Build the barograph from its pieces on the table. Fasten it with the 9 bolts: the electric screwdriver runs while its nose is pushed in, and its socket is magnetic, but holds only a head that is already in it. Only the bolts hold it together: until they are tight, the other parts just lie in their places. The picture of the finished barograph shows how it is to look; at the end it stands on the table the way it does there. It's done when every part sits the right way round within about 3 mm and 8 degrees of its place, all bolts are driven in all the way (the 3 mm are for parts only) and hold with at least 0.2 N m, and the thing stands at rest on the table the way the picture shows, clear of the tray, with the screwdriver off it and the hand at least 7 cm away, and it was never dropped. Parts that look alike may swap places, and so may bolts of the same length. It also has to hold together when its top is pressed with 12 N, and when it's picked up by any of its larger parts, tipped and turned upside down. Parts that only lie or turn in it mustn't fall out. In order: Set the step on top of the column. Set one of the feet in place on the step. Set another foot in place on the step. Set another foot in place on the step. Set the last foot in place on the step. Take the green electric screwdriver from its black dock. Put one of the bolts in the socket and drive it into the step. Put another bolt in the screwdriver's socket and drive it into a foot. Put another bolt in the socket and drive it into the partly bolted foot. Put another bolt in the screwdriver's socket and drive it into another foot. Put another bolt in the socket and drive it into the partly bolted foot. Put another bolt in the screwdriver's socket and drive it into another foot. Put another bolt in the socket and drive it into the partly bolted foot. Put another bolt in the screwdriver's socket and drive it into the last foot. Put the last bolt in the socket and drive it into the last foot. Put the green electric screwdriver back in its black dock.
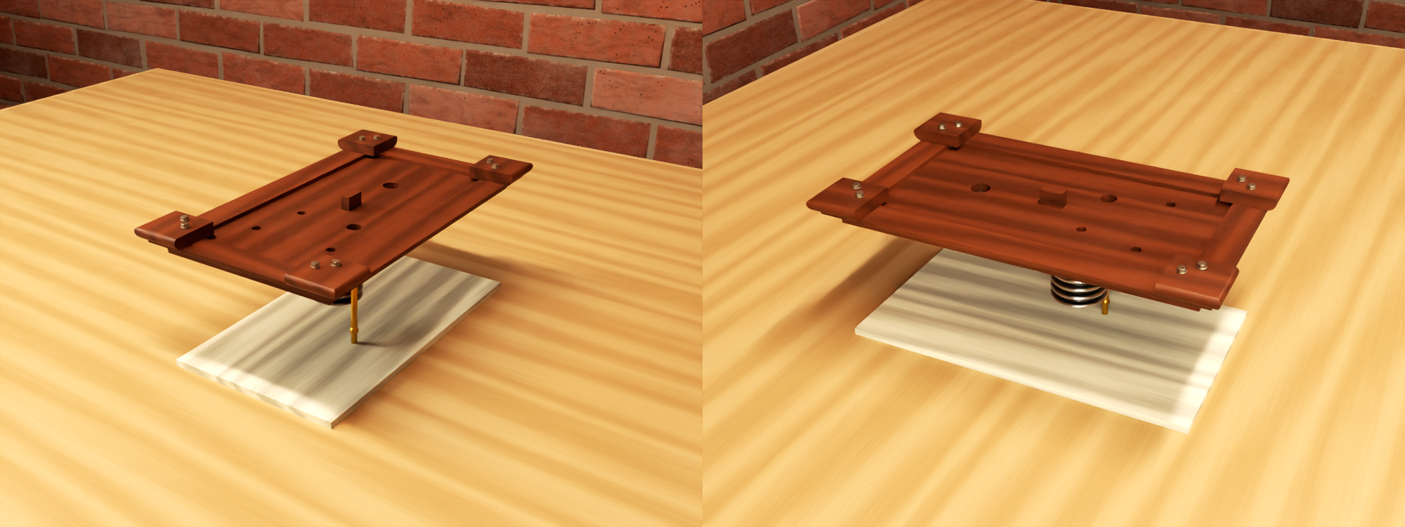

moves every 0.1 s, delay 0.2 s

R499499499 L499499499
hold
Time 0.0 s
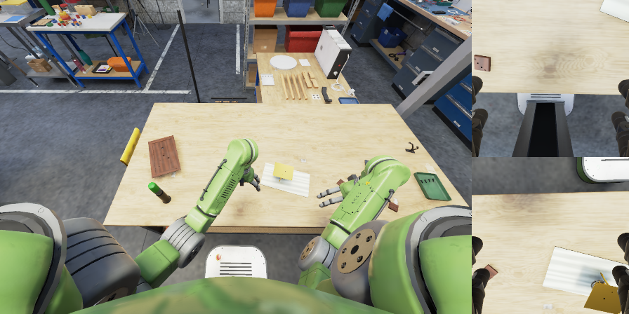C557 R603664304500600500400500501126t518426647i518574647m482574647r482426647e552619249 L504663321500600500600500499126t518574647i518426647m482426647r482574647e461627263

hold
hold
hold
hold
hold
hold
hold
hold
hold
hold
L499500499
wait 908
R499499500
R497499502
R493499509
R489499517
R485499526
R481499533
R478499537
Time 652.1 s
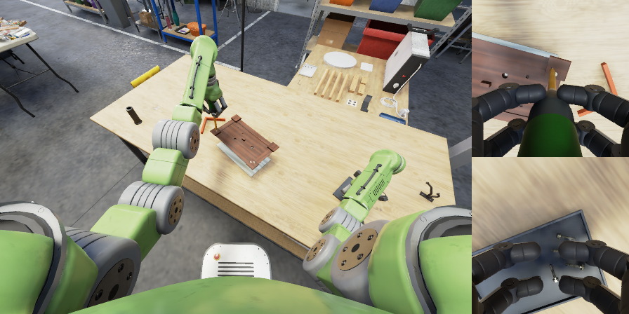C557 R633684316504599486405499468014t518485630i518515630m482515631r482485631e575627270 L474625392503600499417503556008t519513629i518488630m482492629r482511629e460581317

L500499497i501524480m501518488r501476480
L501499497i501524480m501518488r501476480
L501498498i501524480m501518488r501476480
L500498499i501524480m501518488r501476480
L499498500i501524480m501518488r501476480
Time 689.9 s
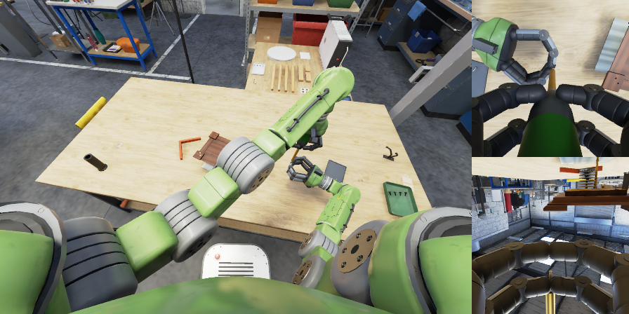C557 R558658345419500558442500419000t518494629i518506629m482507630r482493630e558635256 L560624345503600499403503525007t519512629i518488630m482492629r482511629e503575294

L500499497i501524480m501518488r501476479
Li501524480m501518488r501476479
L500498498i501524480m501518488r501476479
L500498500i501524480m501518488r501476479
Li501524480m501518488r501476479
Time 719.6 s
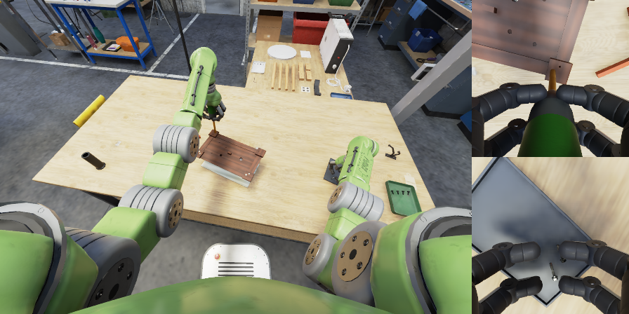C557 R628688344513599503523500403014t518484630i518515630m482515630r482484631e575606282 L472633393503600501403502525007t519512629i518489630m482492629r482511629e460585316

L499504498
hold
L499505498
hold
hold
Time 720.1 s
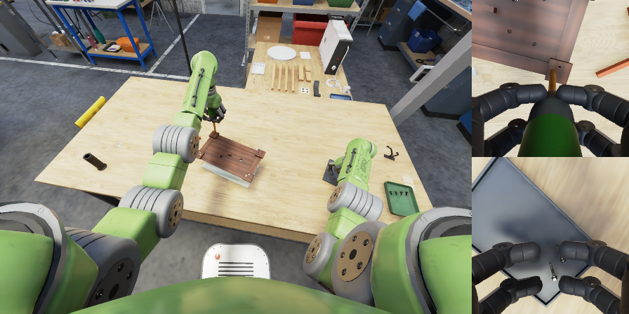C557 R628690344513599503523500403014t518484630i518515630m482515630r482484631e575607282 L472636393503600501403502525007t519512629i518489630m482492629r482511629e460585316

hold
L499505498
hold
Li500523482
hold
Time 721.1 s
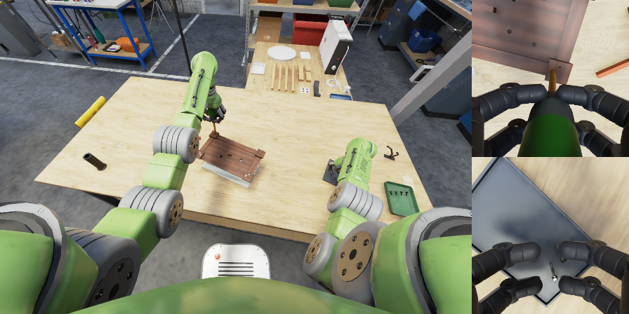C557 R628690344513599503523500403014t518484630i518515630m482515630r482484631e575607282 L472636393503600501403502525007t519512629i518489630m482492629r482511629e460585316

hold
hold
hold
hold
hold
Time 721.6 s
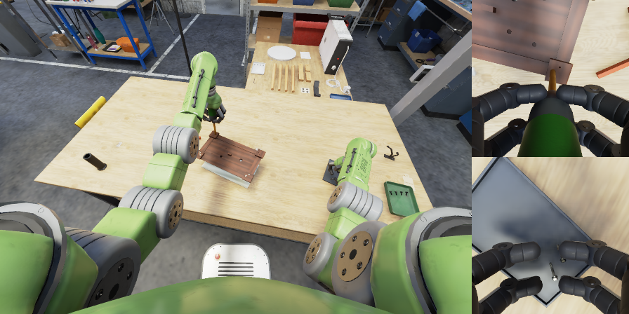C557 R628690344513599503523500403014t518484630i518515630m482515630r482484631e575607282 L472637393503600501403502525007t519512629i518489630m482492629r482511629e460585316

L499505498
hold
hold
hold
hold
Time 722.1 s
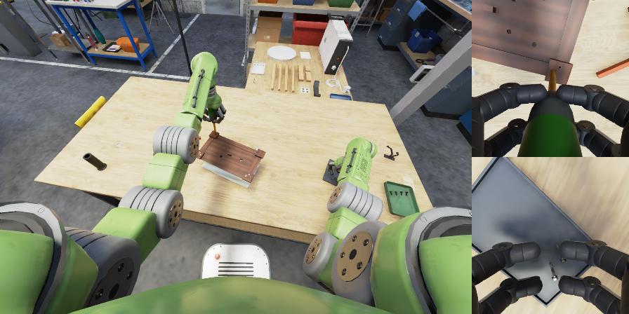C557 R628690344513599503523500403014t518484630i518515630m482515630r482484631e575607282 L472637393503600501403502525007t519512629i518489630m482492629r482511629e460585316

hold
hold
hold
hold
hold
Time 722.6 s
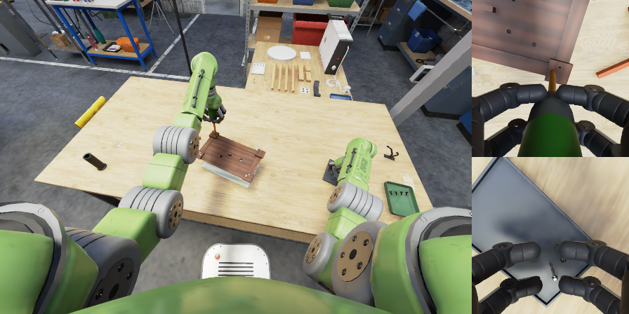C557 R628690344513599503523500403014t518484630i518515630m482515630r482484631e575607282 L472637393503600501403502525007t519512629i518489630m482492629r482511629e460585316

L499505498
hold
L499504498
hold
hold
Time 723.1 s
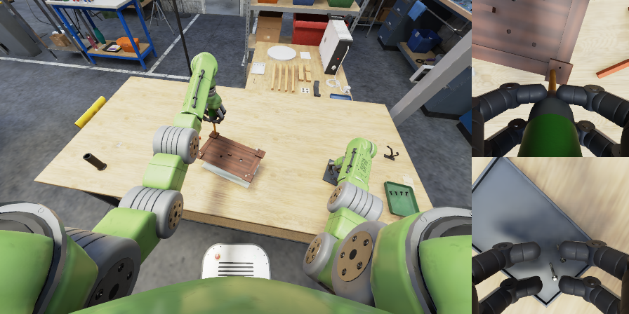C557 R628690344513599503523500403014t518484630i518515630m482515630r482484631e575607282 L472637393503600501403502525007t519512629i518489630m482492629r482511629e460586316

hold
hold
L499504498
hold
L499505498
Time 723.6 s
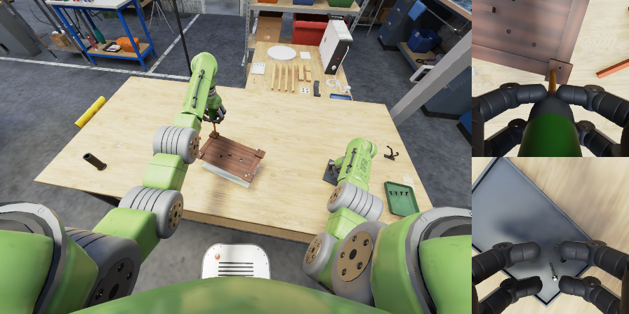C557 R628690344513599503523500403014t518484630i518515630m482515630r482484631e575607282 L472637393503600501403503525007t519512629i518489630m482492629r482511629e460586316

hold
hold
hold
L499504498
hold
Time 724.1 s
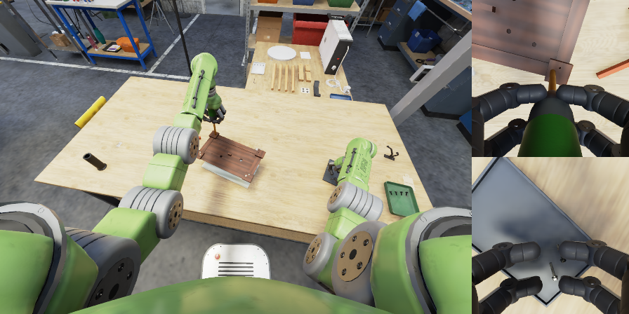C557 R628690344513599503523500403014t518484630i518515630m482515630r482484631e575607282 L472637393503600501403503525007t519512629i518489630m482492629r482511629e459586316

hold
L499502498
L499492498500498499500
L499480498500495499500
L499475498500496500500i500522482
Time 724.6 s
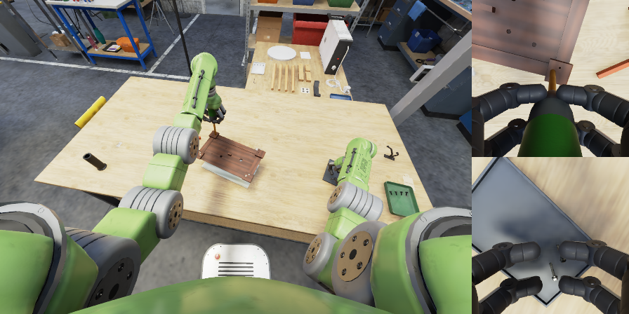C557 R628690344513599503523500403014t518484630i518515630m482515630r482484631e575607282 L472637393503600501403503524007t519512629i518489630m482492629r482511629e459585316

L499475498
L499484497
L498491498
L499496499
hold
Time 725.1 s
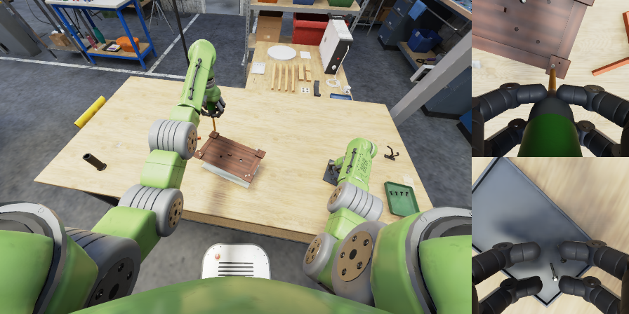C557 R628690344513599503523500403014t518484630i518515630m482515630r482484631e575607282 L472627392503600501402503520007t519512630i518489630m482492629r482511629e459579316

hold
hold
hold
hold
hold
hold
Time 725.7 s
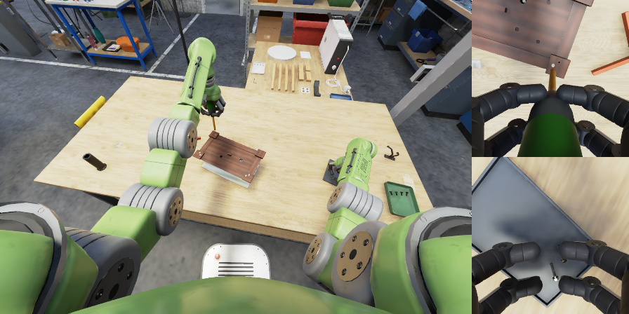C557 R628690344513599503523499403014t518484630i518515630m482515630r482484631e575607282 L472627392503600501402503520007t519512630i518489630m482492629r482511629e460579316

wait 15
R499498499
R499496498 L500498497
R500494498500499500500e500503500 L504497495
R500496498 L512496491
R500500498500499500500 L520494487500501500500
R500502499 L529491483500502500500t500488491
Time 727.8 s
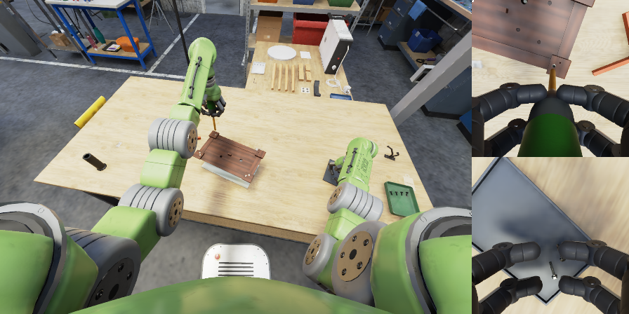C557 R628688344513599503524499403014t518484630i518515630m482515630r482484631e575607281 L475626390503600501402503520007t519512630i518489630m482492629r482511629e461578314

R499503499 L537491479499502500500
L542491477499502500500
L544490475500502500500
L544491474500502500500t499489492
L544490475499503499500e521499492
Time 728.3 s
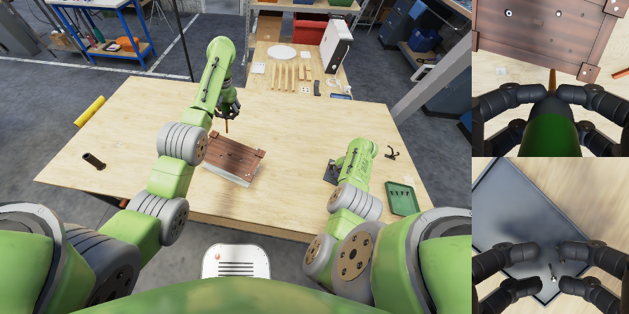C557 R628690344513599503525499403014t518484630i518515630m482515630r482484631e575608281 L496621380503600501403503524007t519512629i518489630m482492629r482511629e470577307

L544490475499503499500
L544489476499502500500
L544488476499502500500
L544489475499502499500e523494494
L544490474500502499500
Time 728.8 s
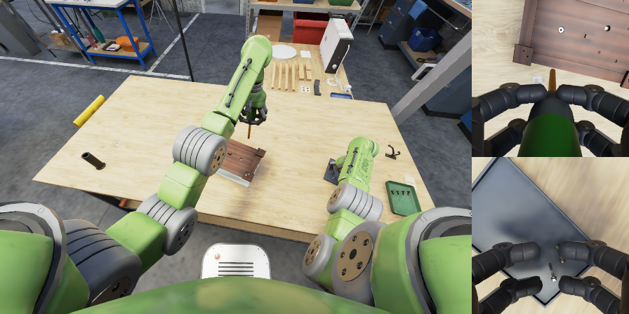C557 R628688344513599503525499403014t518484630i518515630m482515630r482484631e575607281 L521615367503600500404503528007t519512629i518489630m482492629r482510629e482572302

L543489475500503500500e525494494
L543488476500503500500
R499499498 L543490476500502499500
L541490476500502499500
L537491478500502499500e523494496
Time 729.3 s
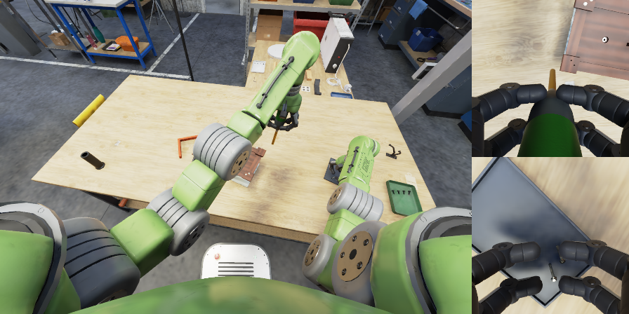C557 R627687344513599503525499403014t518484630i518515630m482515630r482484631e574607281 L545609354503600499405503532007t519512629i518489630m482492629r482510629e495567298

Re502497503 L529492482500501499500
L519494487500501499500
L510495493500501499500
L503498496
hold
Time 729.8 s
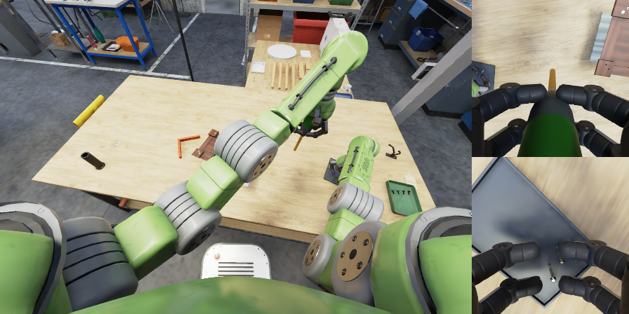C557 R627688344513599503525499403014t518484630i518515630m482515630r482484631e574607281 L560607346503600498406503535007t519512630i518489630m482492629r482510629e504564296

L498498498
hold
hold
hold
hold
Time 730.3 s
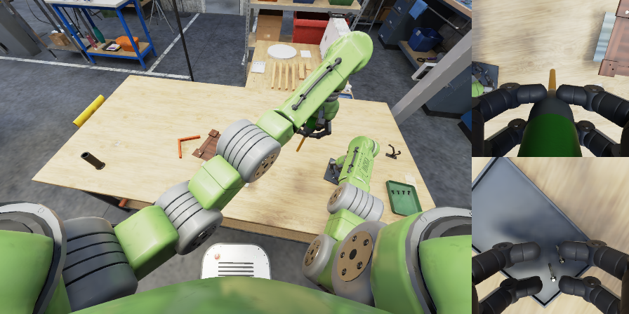C557 R627687344513599503525499403014t518484630i518515630m482515630r482484631e574606281 L560607346503600498406504535007t519512630i518489630m482492629r482510629e504564295

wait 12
Lm499518488
Lm499518488
Lm499518488
Lm499518488
Li499522482m499518488
Li499522482m499518488
Li499522482m499518488
Li499522482m499518488
Li499522482m499518488
Li499522482m499518488
Li499522482m499518488
Li499522482m499518488
Li499522482m499518488
Li499522482m499518488
Li499522482m499518488
Li499522482m499518488
Li499522482m499518488
Li499522482m499518488r499475475
Li499522482m499518488r499475475
Li499522482m499518488r499475475
Li499522482m499518488r499475475
Li499522482m499518488r499475475
Li499522482m499518488r499475475
Li499522482m499518488r499475475
Li499522482m499518488r499475475
Li499522482m499518488r499475475
Li499522482m499518488r499475475
Li499522482m499518488r499475475
Lt500488491i499522482m499518488r499475475
Li499522482m499518488r499475475
Li499522482m499517488r499475475
Lt499489492i499523482m499517488r499475475
Li499523482m499517488r499475475
Li499523482m499517488r499475475
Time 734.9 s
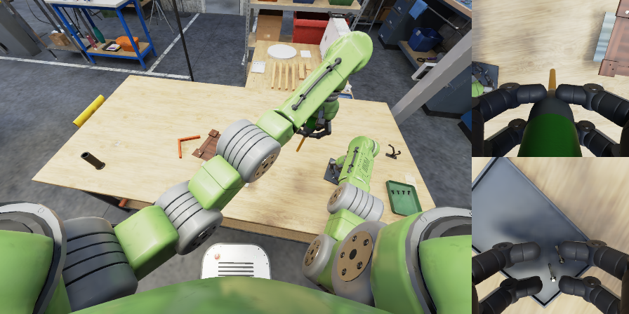C557 R627687344513599503525499403014t518484630i518515630m482515630r482484631e574606281 L560607346503600498406504535006t519511629i518489630m482492629r482511629e504564295

Li499522482m499518488r499475475
Li499522482m499518488r499475475
R499500499500499500500t500501500i500499500m500499500r500502500 Li499522482m499518488r499475475
R499503500500496501500t500503499i500495498m500495498r500505498 Li499522482m499518488r499475475
R500506500500494501500t500504498i500494497m500494497r500506497e504506504 Li499522482m499518488r499475475
R500509500500494501500t500505498i500493497m500493497r500506497 Li499522482m499518488r499475475
